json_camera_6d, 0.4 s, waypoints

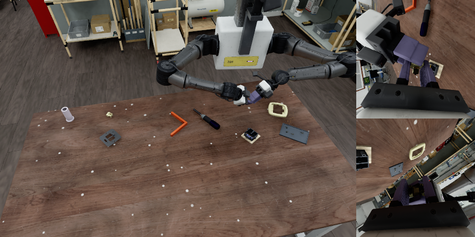R 381 -105 1241, 76 18 63, 2 -97 26, 32. L 401 -105 1228, -73 63 28, 52 23 82, 24. Base. Camera 1824, -2 -66 -75
{"right": {"position": [0.381, -0.105, 1.241], "rotation": [-0.655, 0.186, 0.732, 0.017, -0.965, 0.260], "gripper": 0.032}, "left": {"position": [0.401, -0.105, 1.228], "rotation": [-0.448, -0.743, 0.497, 0.523, 0.233, 0.820], "gripper": 0.024}, "base": [0.000, 0.000, 0.000]}

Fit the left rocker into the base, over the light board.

{"right": {"position": [0.381, -0.105, 1.241], "rotation": [-0.658, 0.190, 0.728, 0.012, -0.965, 0.263], "gripper": 0.047}, "left": {"position": [0.401, -0.106, 1.228], "rotation": [-0.443, -0.743, 0.501, 0.531, 0.232, 0.815], "gripper": 0.000}, "base": [0.000, 0.000, 0.000]}
